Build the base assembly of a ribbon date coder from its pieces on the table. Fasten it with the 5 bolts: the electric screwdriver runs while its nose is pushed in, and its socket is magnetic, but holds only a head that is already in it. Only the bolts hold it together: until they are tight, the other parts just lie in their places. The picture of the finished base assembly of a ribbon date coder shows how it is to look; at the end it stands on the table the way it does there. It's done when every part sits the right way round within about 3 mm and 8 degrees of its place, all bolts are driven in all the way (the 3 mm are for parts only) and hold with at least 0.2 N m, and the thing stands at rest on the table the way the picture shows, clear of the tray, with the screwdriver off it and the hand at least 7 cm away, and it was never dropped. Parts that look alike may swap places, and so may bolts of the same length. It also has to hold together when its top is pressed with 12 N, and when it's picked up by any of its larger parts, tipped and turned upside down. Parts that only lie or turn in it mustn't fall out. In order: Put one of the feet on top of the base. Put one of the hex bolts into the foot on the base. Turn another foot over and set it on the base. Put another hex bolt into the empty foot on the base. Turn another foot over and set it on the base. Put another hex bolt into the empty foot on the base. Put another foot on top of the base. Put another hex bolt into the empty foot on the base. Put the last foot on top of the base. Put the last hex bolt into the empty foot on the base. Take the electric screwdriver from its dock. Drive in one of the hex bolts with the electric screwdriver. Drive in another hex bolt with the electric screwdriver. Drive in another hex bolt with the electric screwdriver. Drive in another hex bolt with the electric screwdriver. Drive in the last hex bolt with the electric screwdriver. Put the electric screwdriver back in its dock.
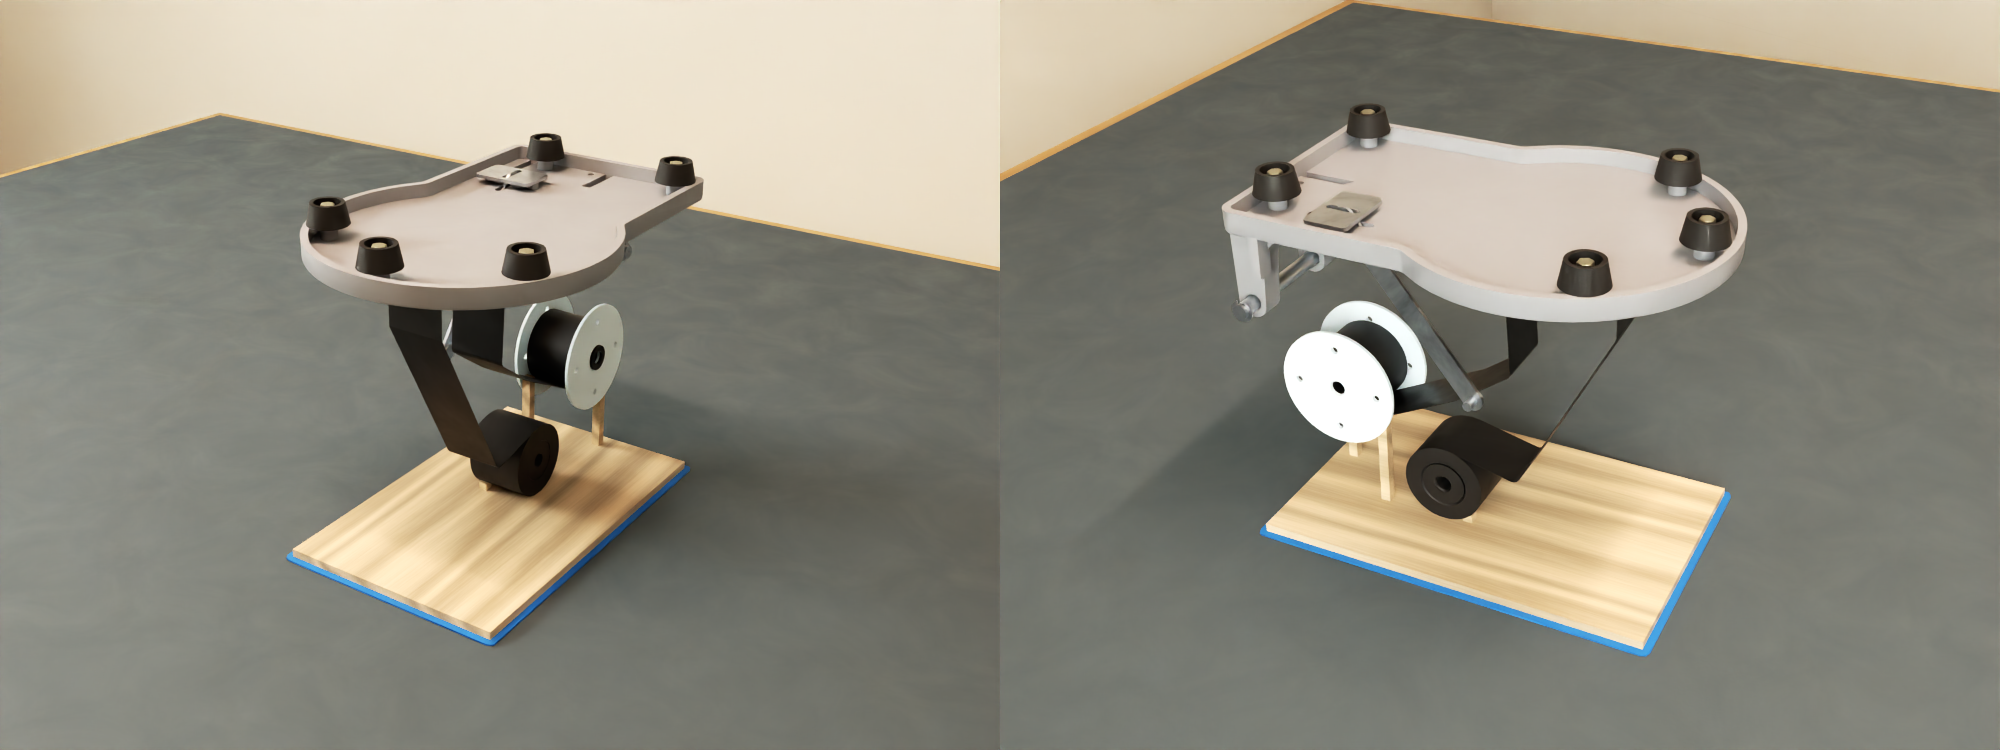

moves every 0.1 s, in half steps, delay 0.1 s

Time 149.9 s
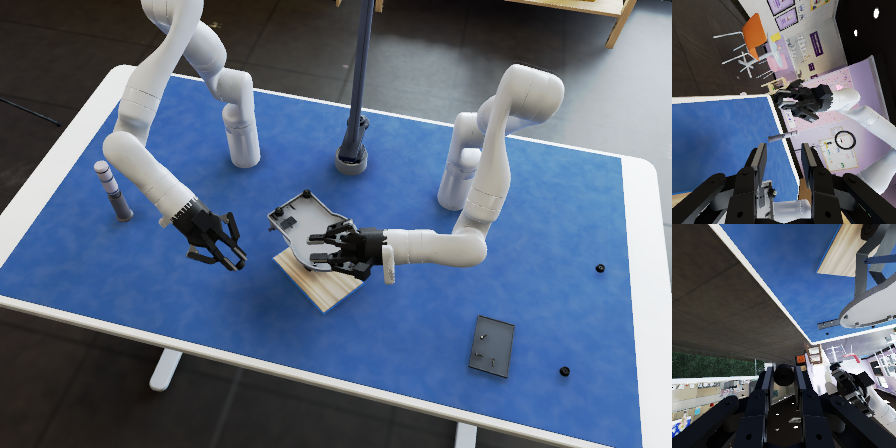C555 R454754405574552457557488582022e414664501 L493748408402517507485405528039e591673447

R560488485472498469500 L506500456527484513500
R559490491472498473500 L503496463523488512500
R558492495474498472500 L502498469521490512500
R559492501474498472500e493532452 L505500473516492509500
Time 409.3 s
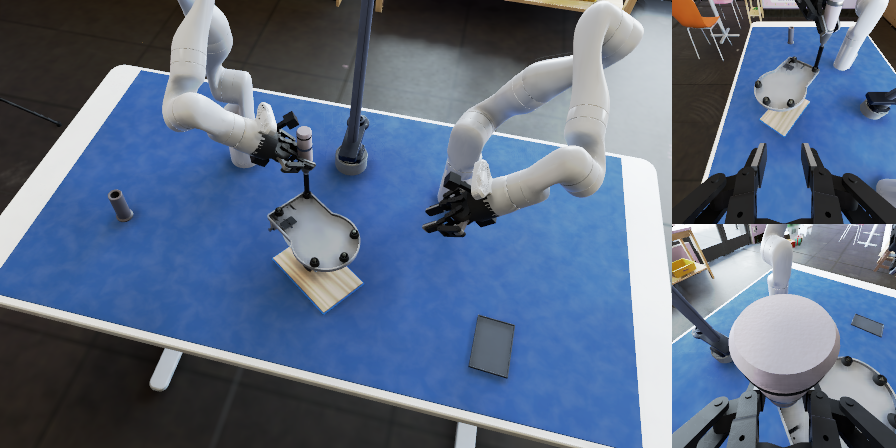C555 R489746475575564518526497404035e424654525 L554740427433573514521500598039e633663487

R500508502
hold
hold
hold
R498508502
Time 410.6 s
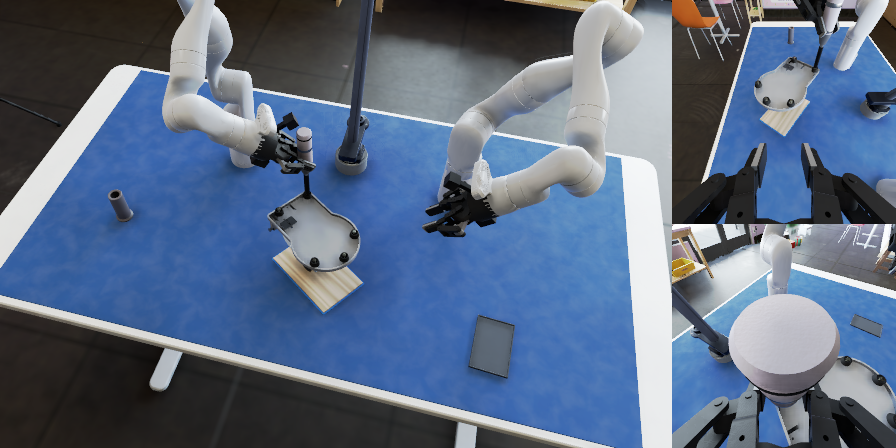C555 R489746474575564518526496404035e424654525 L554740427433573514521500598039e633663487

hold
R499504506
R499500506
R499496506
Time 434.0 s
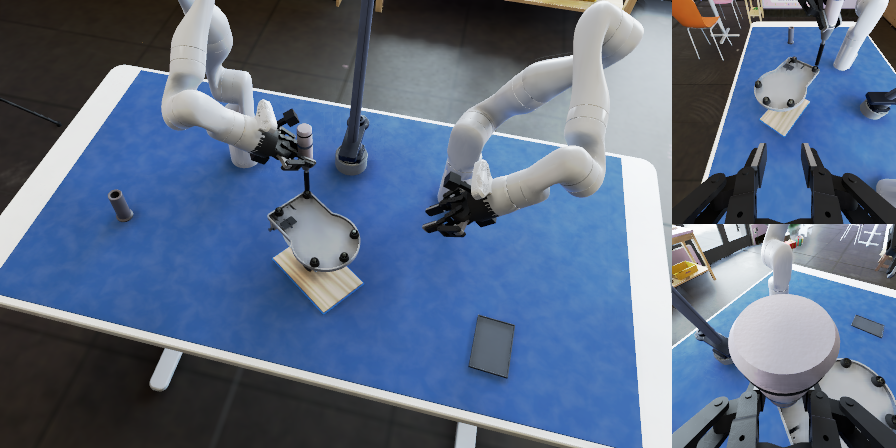C555 R489744475574564519527498404035e424654525 L554740427433573514521500598039e633663487

R498502500
R498502500
R500502500
R500502500
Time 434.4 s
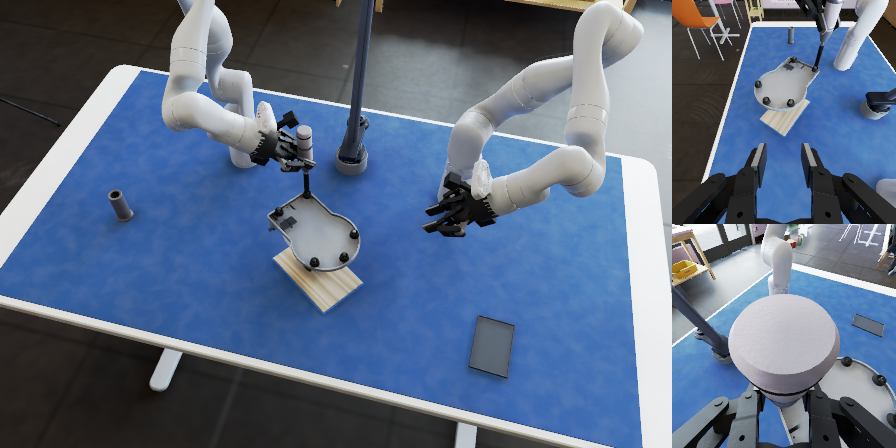C555 R489745475574564519527498404035e424654525 L554740427433573514521500598039e633663487

R500502502
hold
R498500502
hold
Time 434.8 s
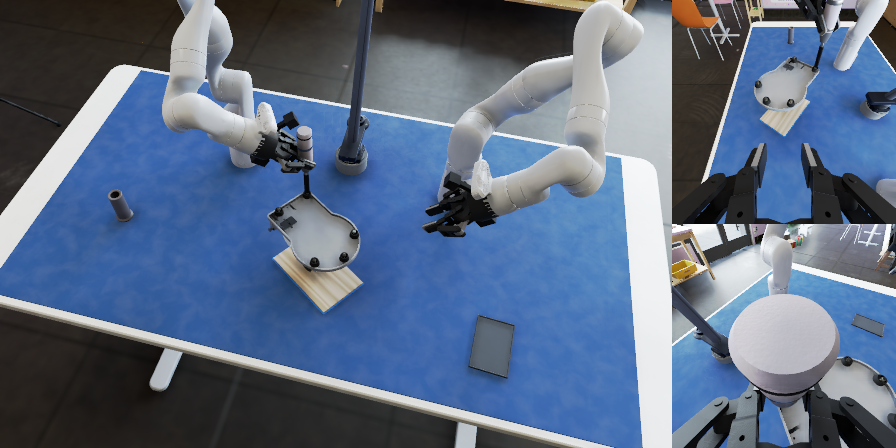C555 R489745475574564519527498404035e424654525 L554740427433573514521500598039e633663487

hold
R500502500
hold
hold
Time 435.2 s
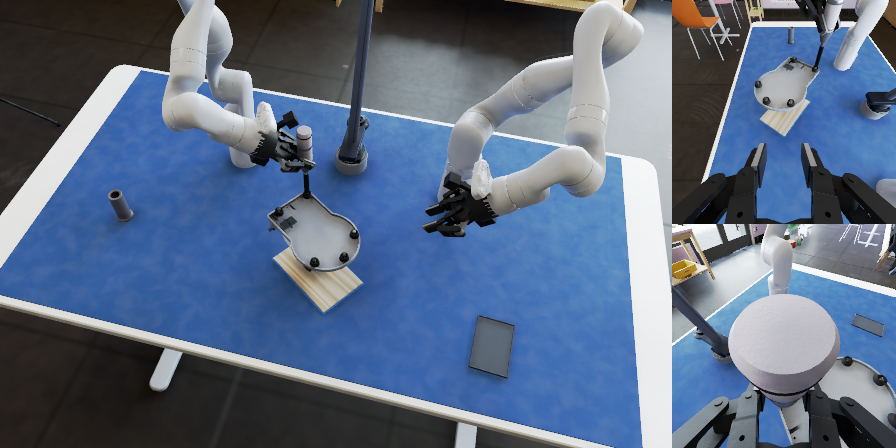C555 R489745475574564519526498404035e424654525 L554740427433573514521500598039e633663487

hold
hold
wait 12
R498504502
R498506502
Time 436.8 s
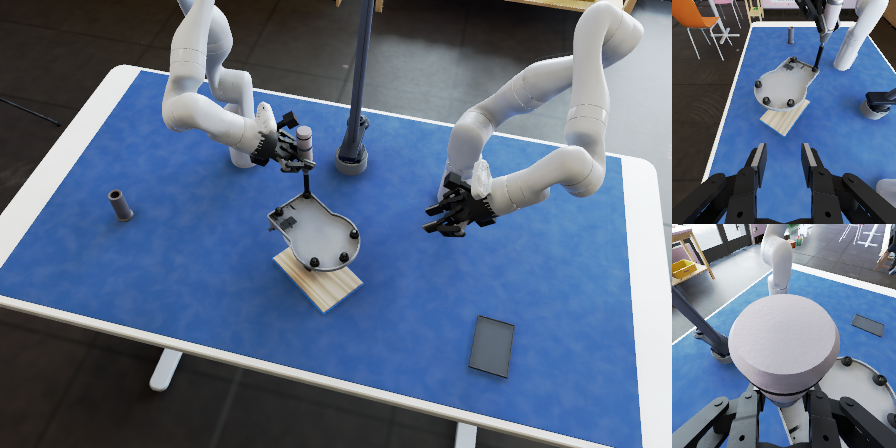C555 R489745475575564519527497404035e424654525 L554740427433573514521500598039e633663487

R498506502
R500506502
hold
R500506502
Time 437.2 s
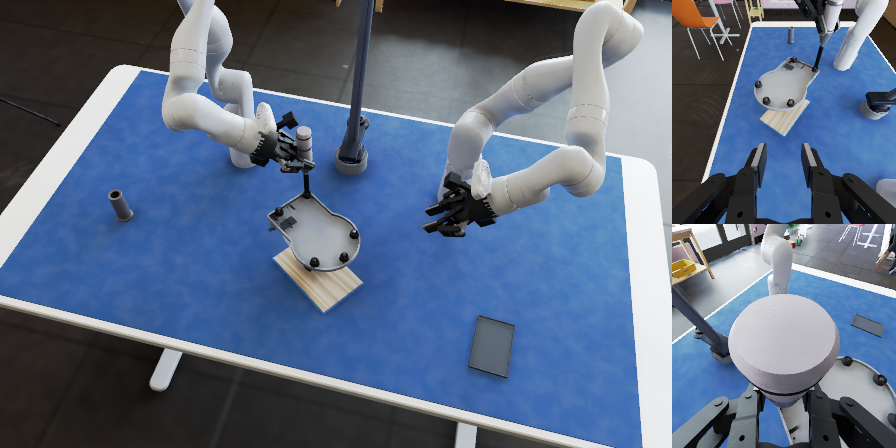C555 R488746475575564518526497404035e424654525 L554740427433573514521500598039e633663487

hold
R500508500
hold
R498506502
R499506504
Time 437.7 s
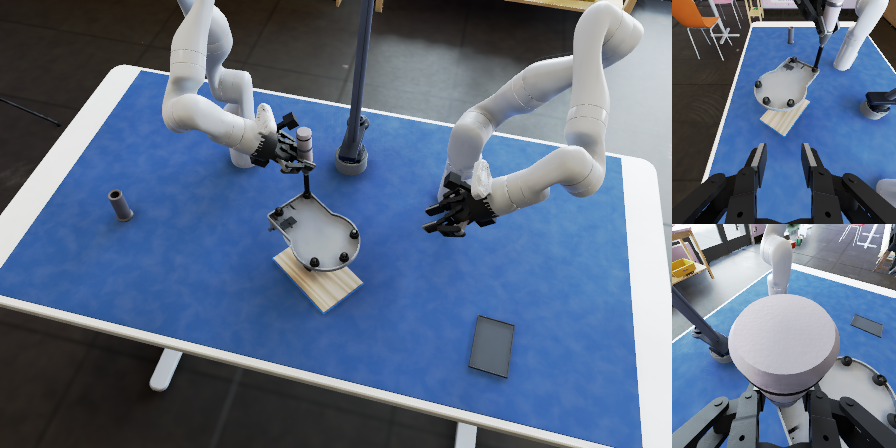C555 R489746475575564518527496404035e424654525 L554740427433573514521500598039e633663487

R499508504
hold
hold
hold
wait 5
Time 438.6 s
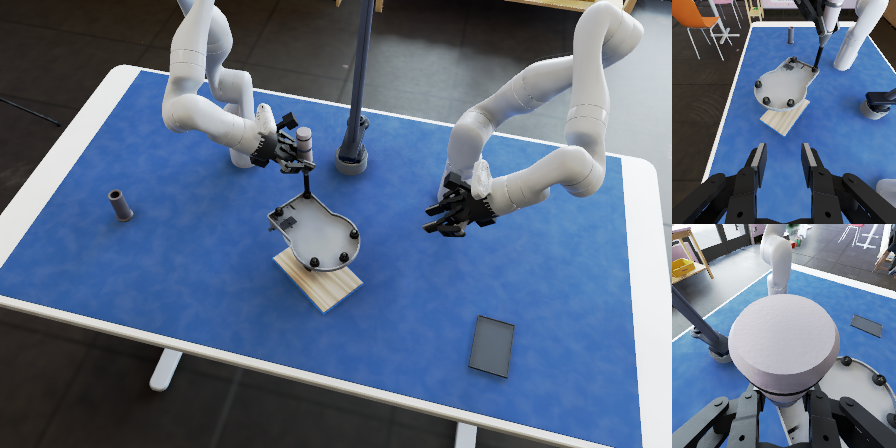C555 R489746475575564518526496404035e424654525 L554740427433573514521500598039e633663487

R500504502
R500498502
R501494504
R499490504
R500490502
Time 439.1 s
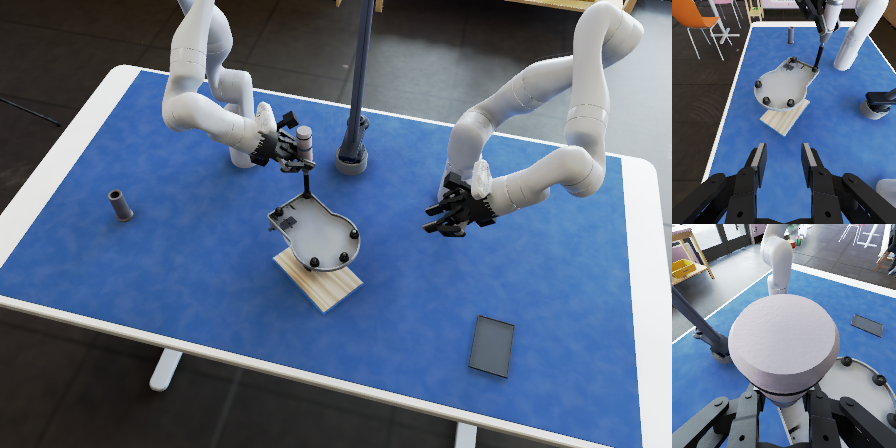C555 R488745475574564519526497404035e424654525 L554740427433573514521500598039e633663487

hold
R500494500
hold
hold
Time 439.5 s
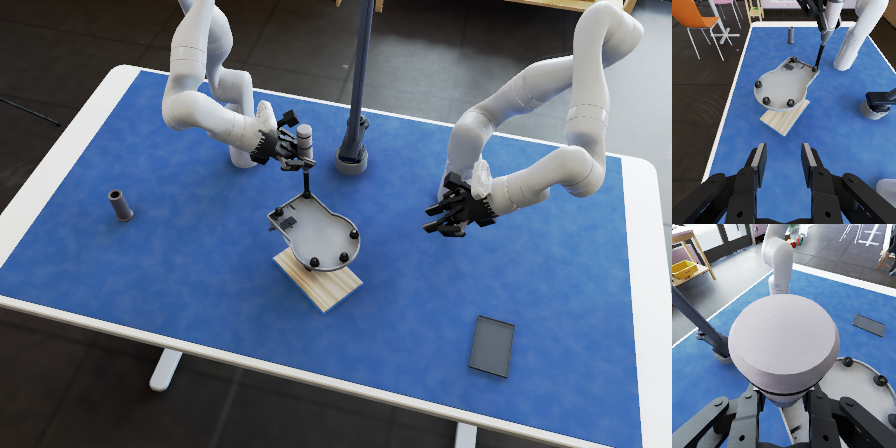C555 R489744475574564519527498404035e424654526 L554740427433573514521500598039e633663487

R500498500
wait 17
R500494500
R500490500
R500484500
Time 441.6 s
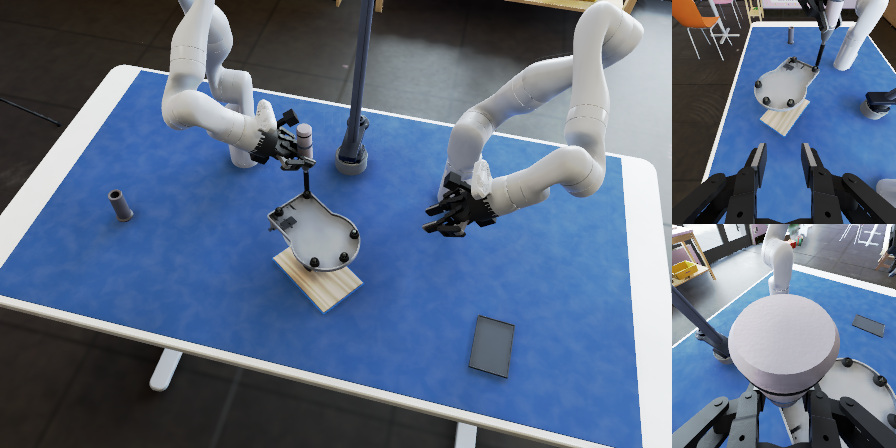C555 R489744475574564519527498404035e424653526 L554740427433573514521500598039e633663487

R500484500
R500484500
R500490500
R498494498
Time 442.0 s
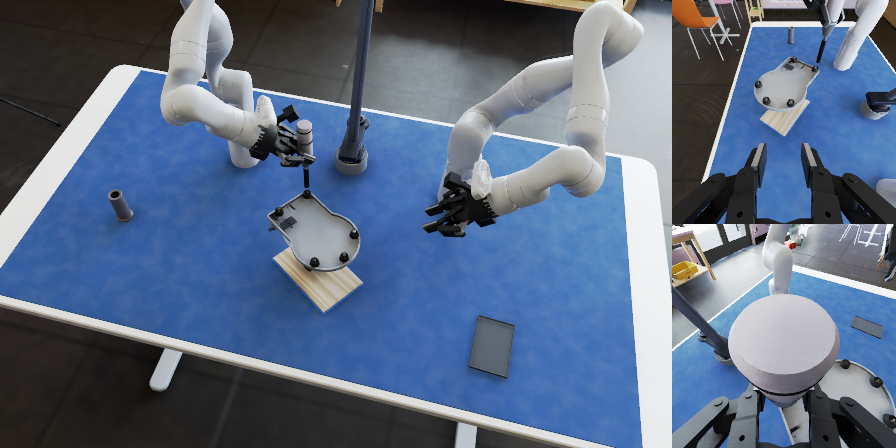C555 R489741475574564519527498404035e425653528 L554740427433573514521500598039e633663487

hold
R500500498
hold
hold
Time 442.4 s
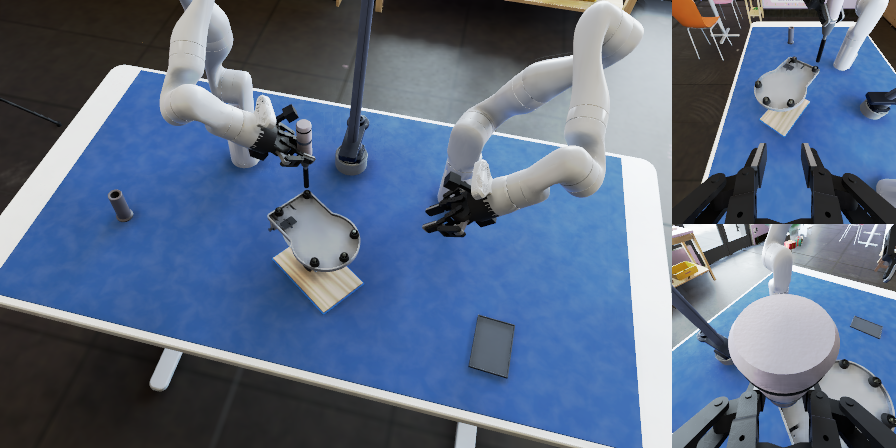C555 R489741475574564519527498404035e425653527 L554740427433573514521500598039e633663487

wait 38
R500500500
R500506500
R500512498
R500514498
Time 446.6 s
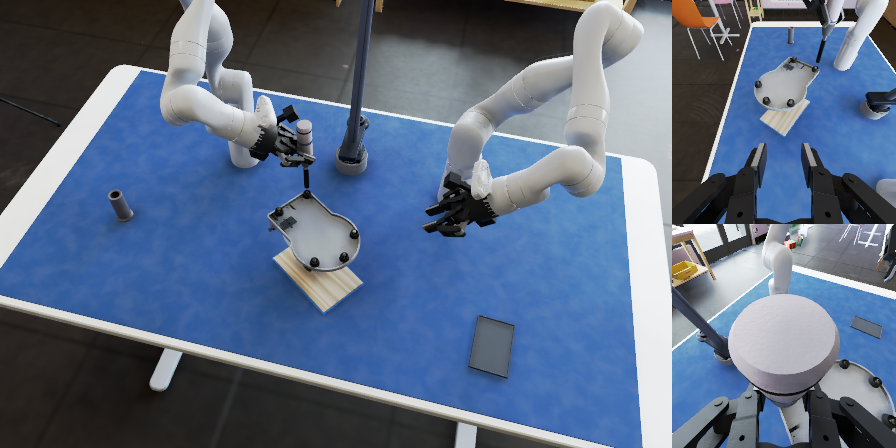C555 R489741475574564519527498404035e425653527 L554740427433573514521500598039e633663487

R500510498
R500508498
hold
R498504500
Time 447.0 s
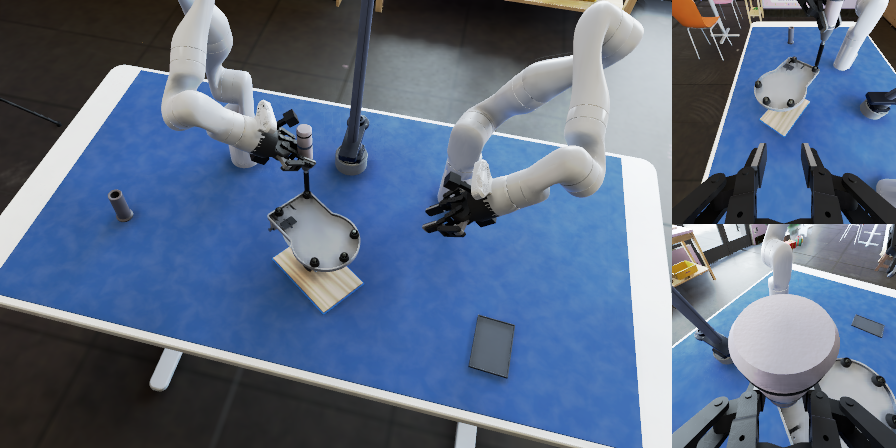C555 R489744475574564519527498404035e424654525 L554740427433573514521500598039e633663487

R500502500
R500502500
R500502500
R500502500
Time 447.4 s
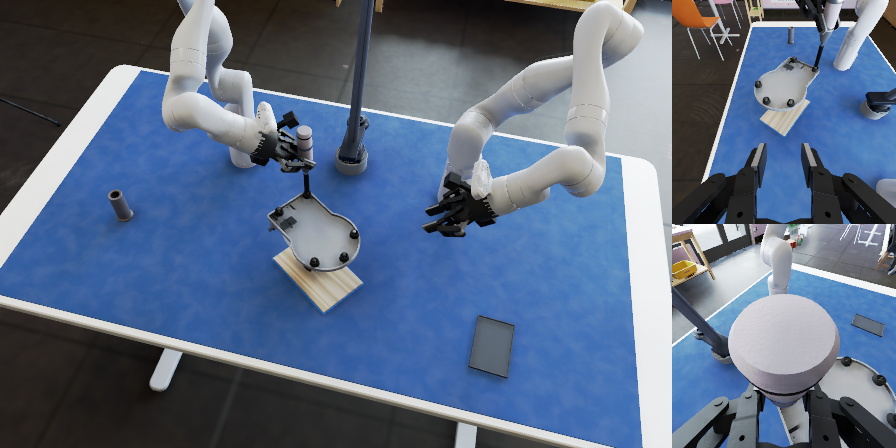C555 R489745474574564519527498404035e424654525 L554740427433573514521500598039e633663487

R500502502
hold
R498500502
hold
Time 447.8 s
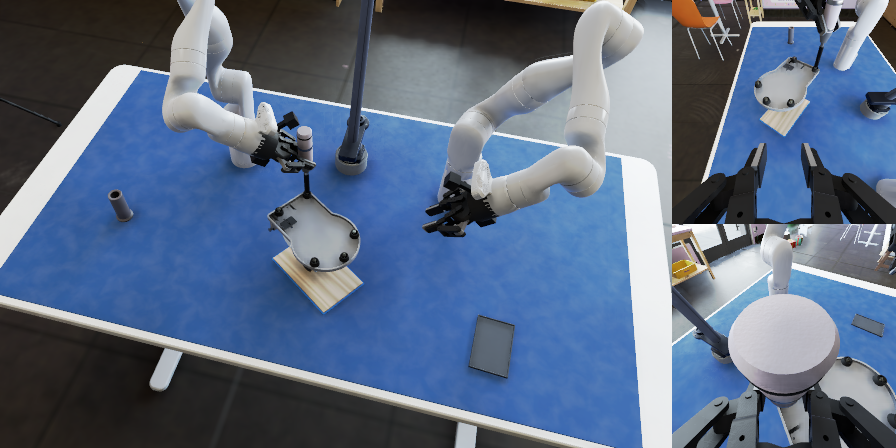C555 R489745475574564519527498404035e424654525 L554740427433573514521500598039e633663487

hold
R498502500
hold
hold
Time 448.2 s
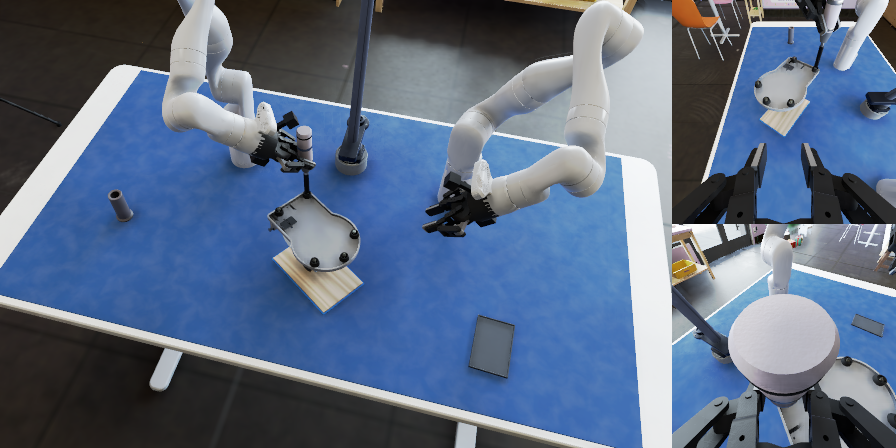C555 R489745475574564519527497404035e424654525 L554740427433573514521500598039e633663487

hold
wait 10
R500500502
hold
hold
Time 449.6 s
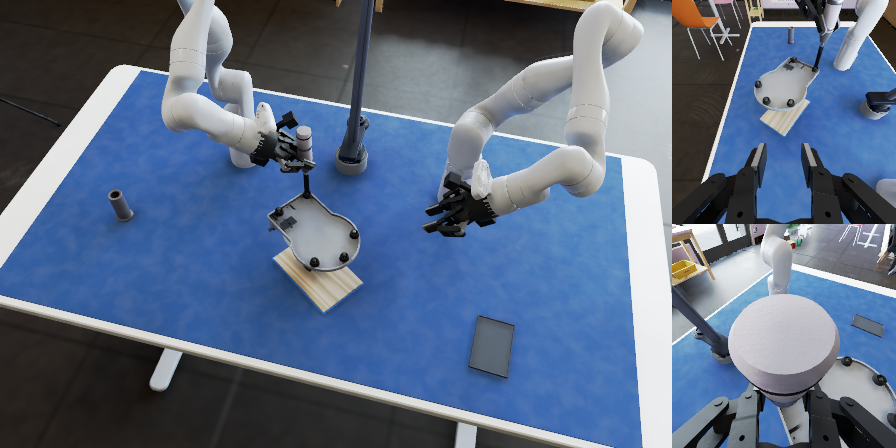C555 R488745475575564519526497404035e424654525 L554740427433573514521500598039e633663487

R500500502
hold
hold
hold
hold
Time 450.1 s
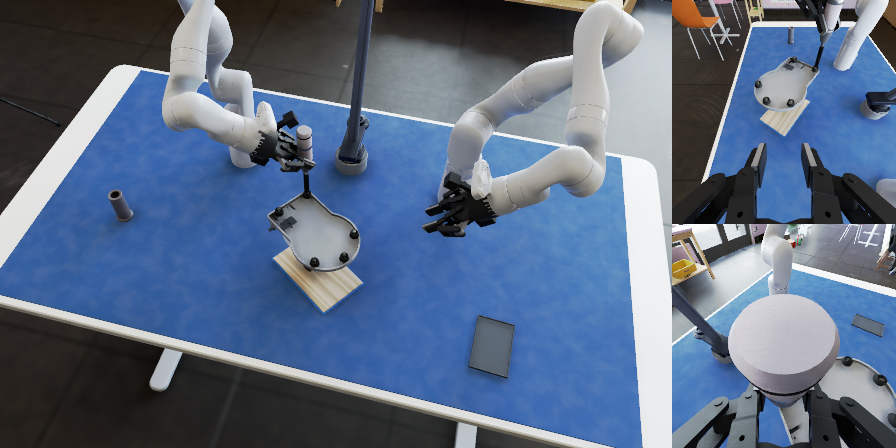C555 R488745475574564519526497404035e424654525 L554740427433573514521500598039e633663487

hold
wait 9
R500502500
R500504500
R500506500
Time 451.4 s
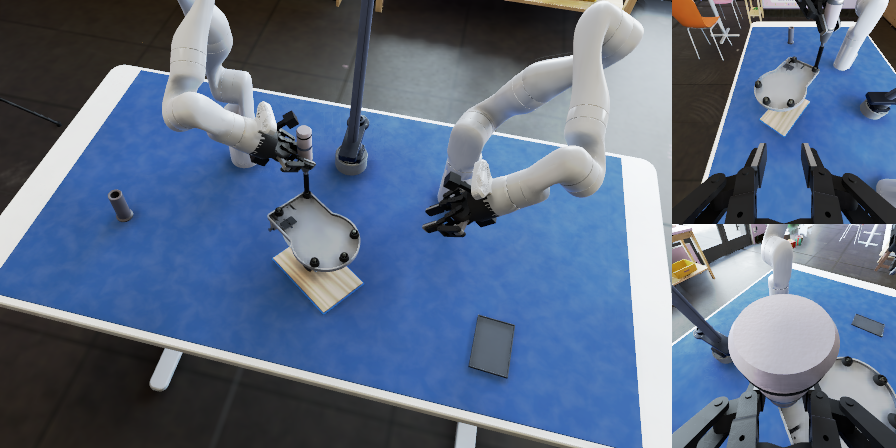C555 R489745475574564519527497404035e424654525 L554740427433573514521500598039e633663487

R500508502
R500508502
hold
R500506502
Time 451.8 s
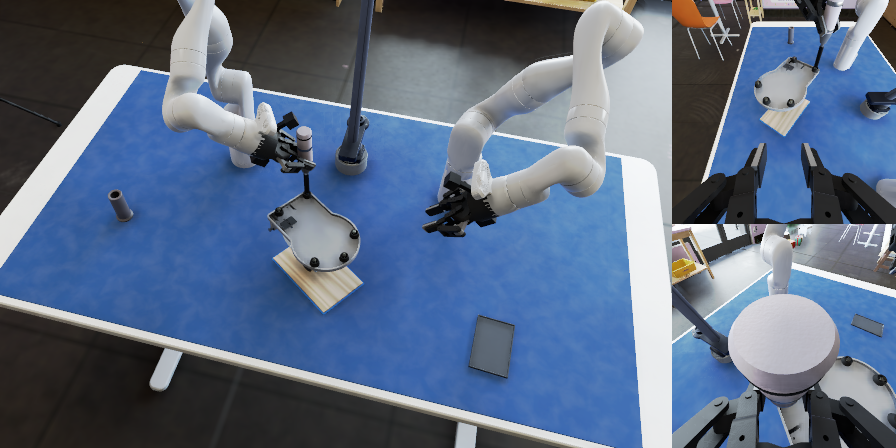C555 R489746475575564518526497404035e424654525 L554740427433573514521500598039e633663487

R500508502
hold
hold
R499508504
hold
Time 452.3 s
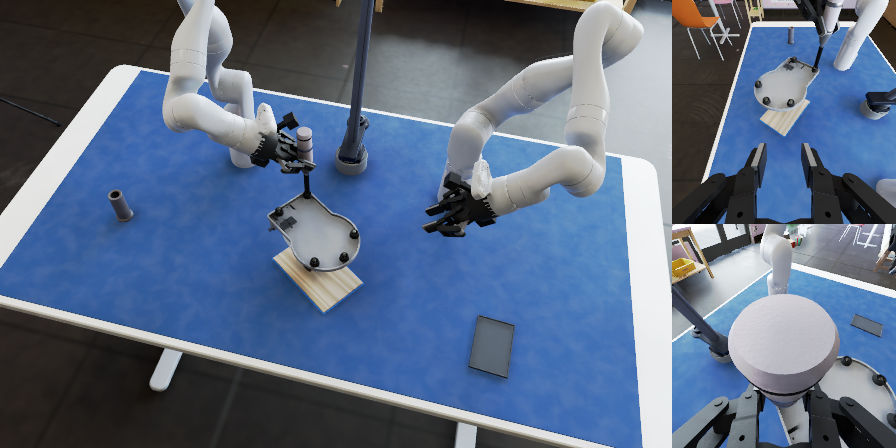C555 R489746475575564518526496404035e424654525 L554740427433573514521500598039e633663487

hold
hold
R500508502
hold
hold
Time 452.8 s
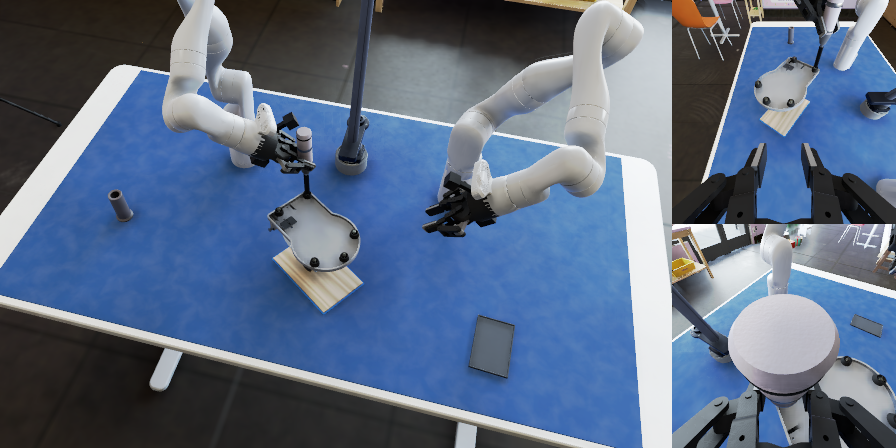C555 R489746475575564518526496404035e424654525 L554740427433573514521500598039e633663487

hold
hold
hold
hold
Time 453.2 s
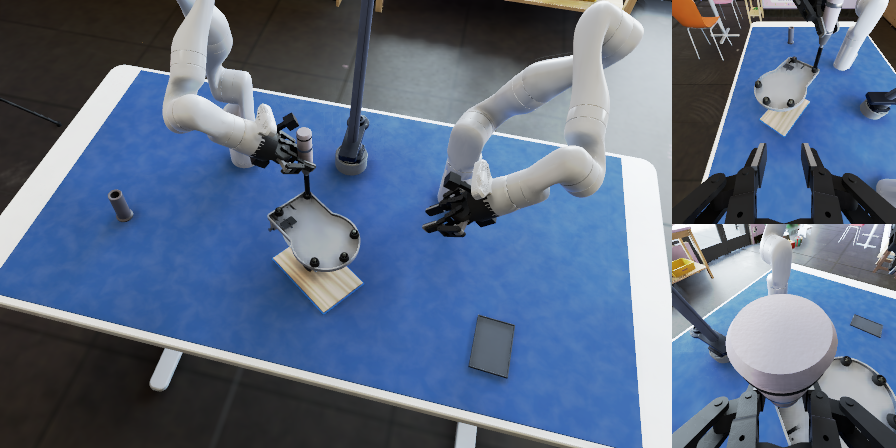C555 R489746474575564518526496404035e424654525 L554740427433573514521500598039e633663487

R499502504
R497498505
R497492505
R499490504
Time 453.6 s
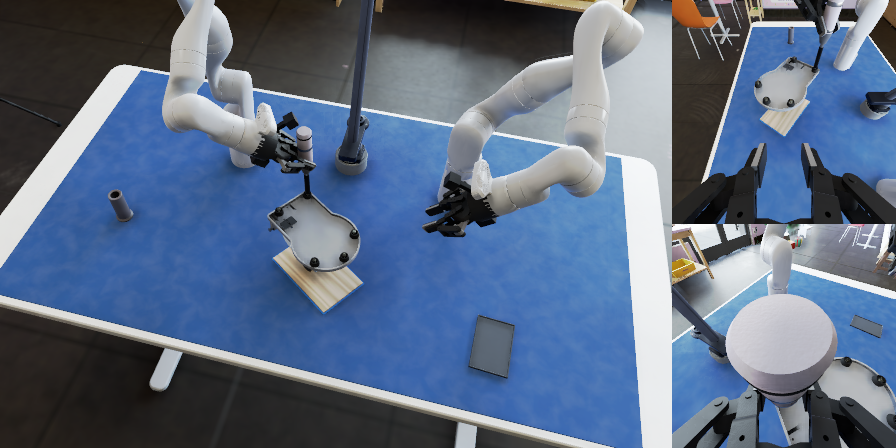C555 R489746475575564518527496404035e424654525 L554740427433573514521500598039e633663487

R500490502
R500490498
hold
hold
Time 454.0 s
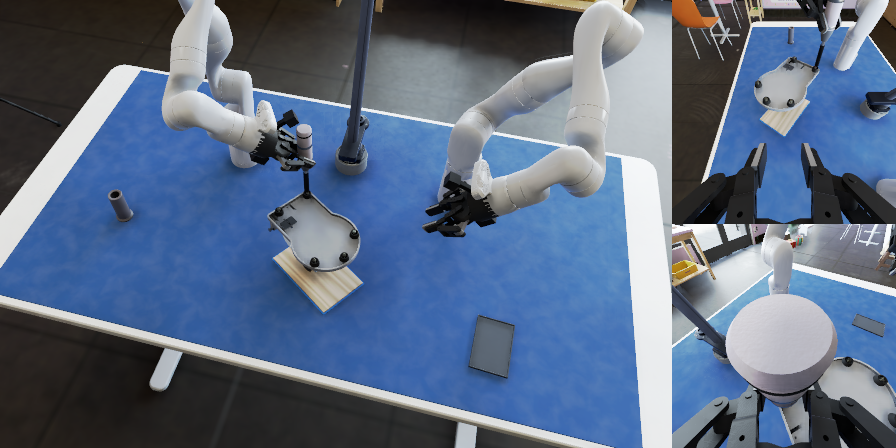C555 R488744475574564519527498404035e424654526 L554740427433573514521500598039e633663487

R500498500
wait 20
R500496500
R500490500
R500484500
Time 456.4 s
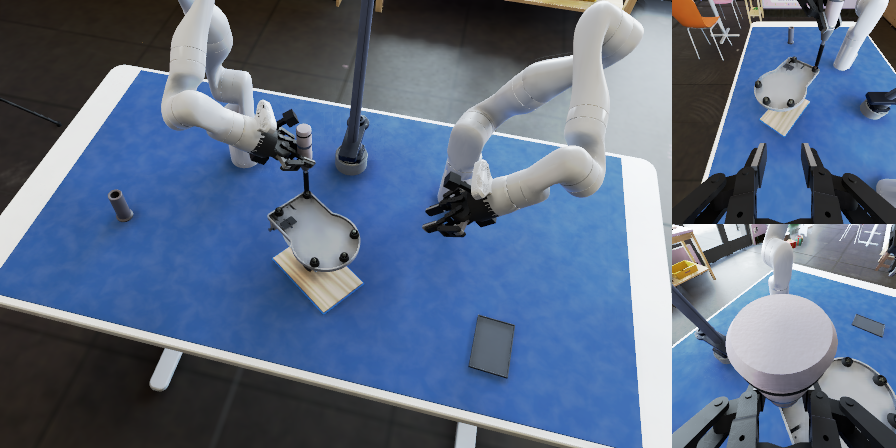C555 R488744475574564519527498404035e424653526 L554740427433573514521500598039e633663487

R500482500
R500484500
R500488498
hold
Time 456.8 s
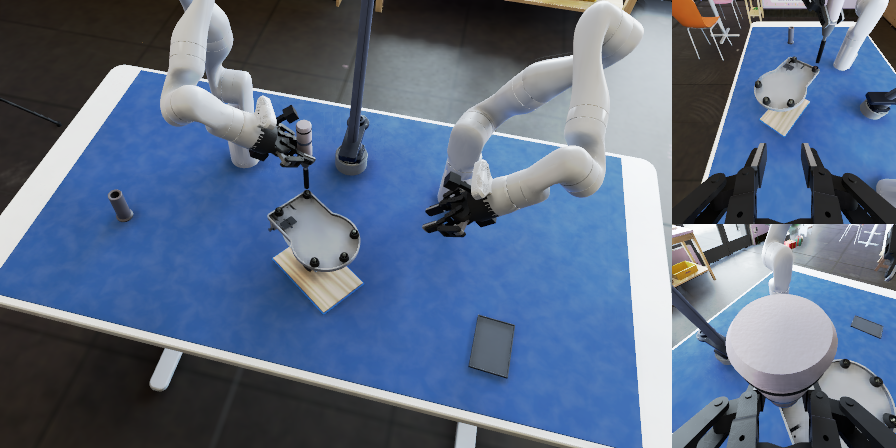C555 R488741475574564519527498404035e425653527 L554740427433573514521500598039e633663487

hold
hold
hold
R500500500
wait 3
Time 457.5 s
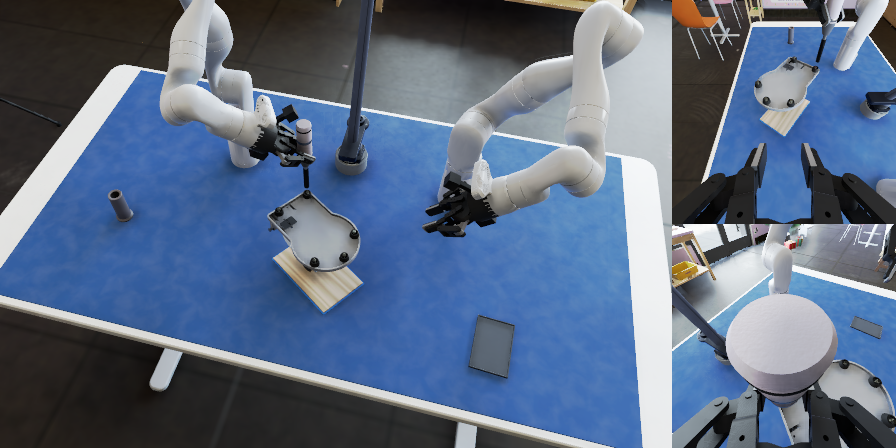C555 R489741475574564519527498404035e425653527 L554740427433573514521500598039e633663487

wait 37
R500500500
R500506498
R500510498502500500500
R500512498
R502512498
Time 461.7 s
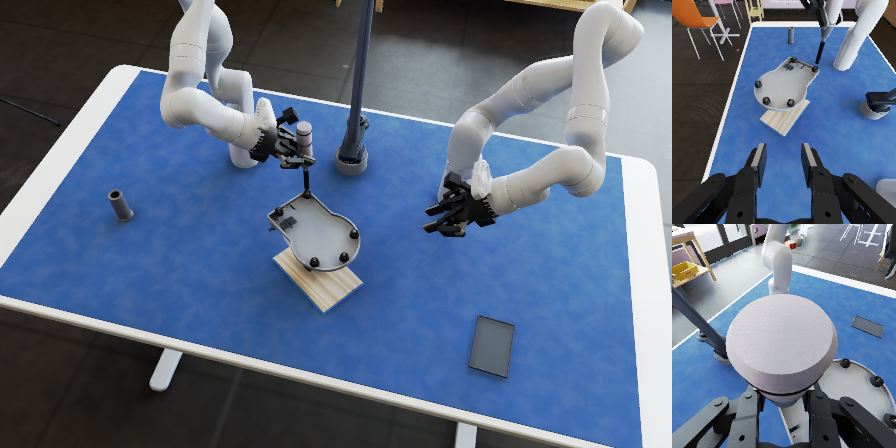C555 R489742475574564520527499404035e424653526 L554740427433573514521500598039e633663487

R502510500
R500506500
R500504498
R500504498
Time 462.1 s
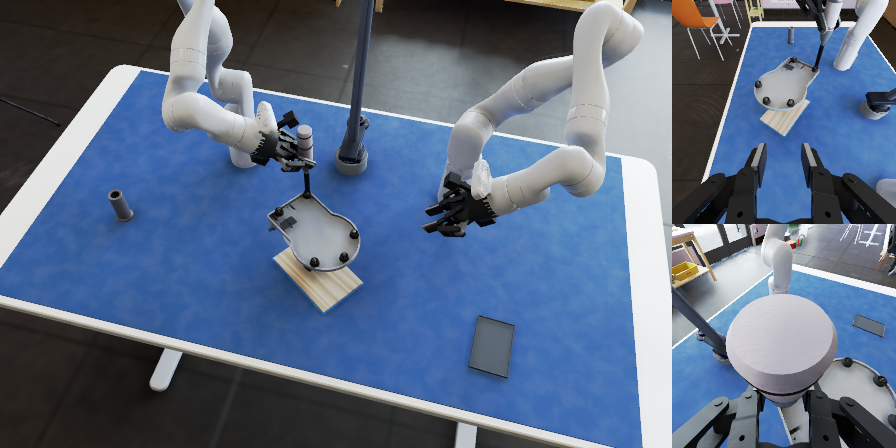C555 R489745474574564520526499404035e424654524 L554740427433573514521500598039e633663487

hold
R500502500
R498502500
R498502502
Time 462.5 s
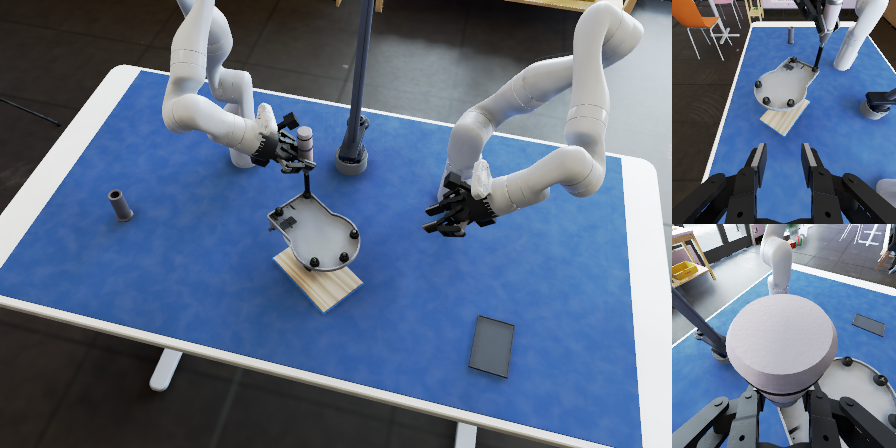C555 R489745474574564520527499404035e424654524 L554740427433573514521500598039e633663487

R498500502
R498500502
R498500502
R498502502
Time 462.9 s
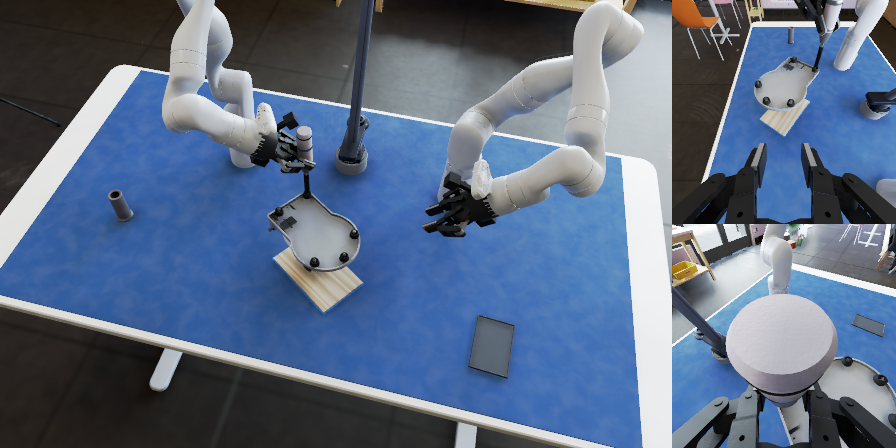C555 R489745475575564519527498404035e424654524 L554740427433573514521500598039e633663487

hold
hold
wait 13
R498504502
R499506504
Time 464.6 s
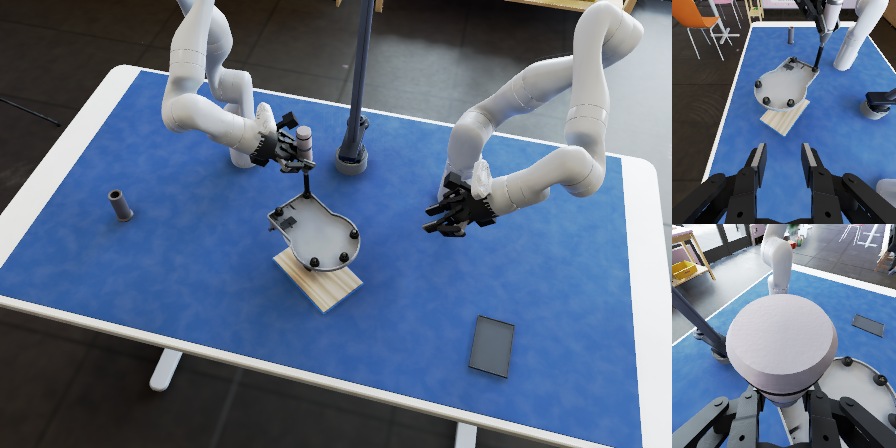C555 R489745475575564519526498404035e424654525 L554740427433573514521500598039e633663487

R498506502
R500506502
R500508502
hold
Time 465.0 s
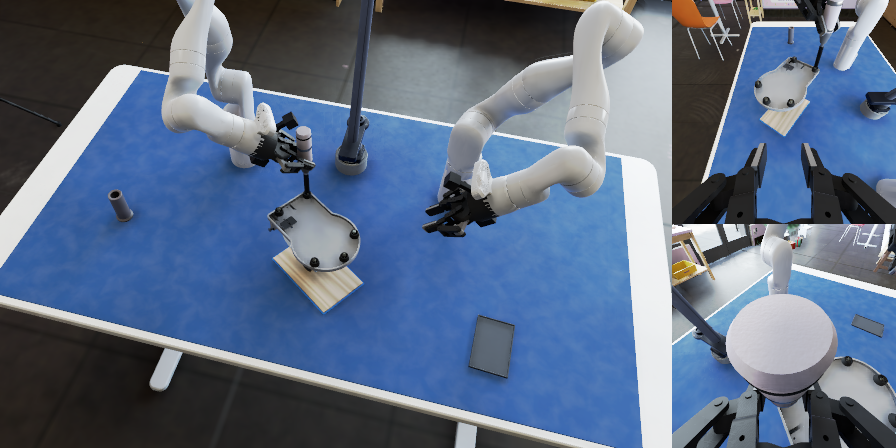C555 R488746475575564519526497404035e424654525 L554740427433573514521500598039e633663487

hold
R498506502
R498508502
hold
hold
